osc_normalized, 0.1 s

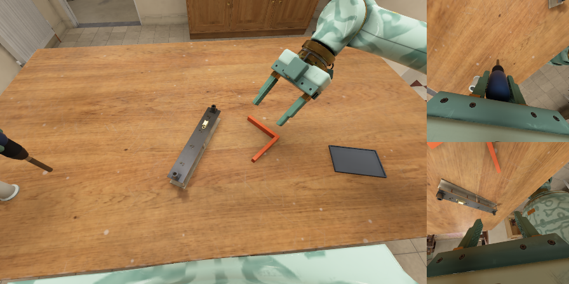R 453 -164 198, -33 58 -75, -87 -50 0, 70. L 387 384 241, 0 -1 -100, -86 -50 0, 37. Base. Camera 172 -6 513, 54 -5 -84, -8 -100 0

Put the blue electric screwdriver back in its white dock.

[0.000, -0.007, 0.006, 0.000, 0.000, 0.000, -0.27, -0.007, 0.135, 0.014, 0.000, 0.000, 0.000, 0.52, 0.000, 0.000, 0.000]
